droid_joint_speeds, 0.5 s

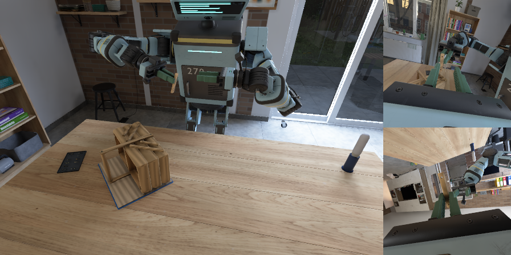R joints 124 56 -102 118 -42 19 -41, 475 -68 1193, 28 91 -30, -96 29 0, 12. L joints 66 32 -32 108 118 -54 -43, 463 39 1208, -1 -100 0, -100 1 0, 34. Torso joints 473. Base. Camera 1213 162 1468, -82 -18 -54, -21 98 0

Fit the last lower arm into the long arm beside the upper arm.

[0.99, -0.31, -1.20, 0.15, -0.57, -0.31, 1.05, 0.92, -0.01, 0.00, 0.00, -0.01, 0.00, 0.00, -0.01, 0.69, 0.002, 0.000, 0.000, 0.000]
